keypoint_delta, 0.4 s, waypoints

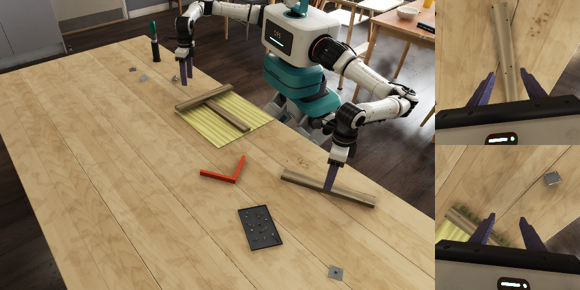R -147 756 1354, -1 100 0, 29 1 96, 62. L 368 784 736, 0 100 0, 42 0 91, 66. Base. Camera 839, 0 65 76, 100 1 0

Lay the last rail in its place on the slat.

L497541504 B500500500
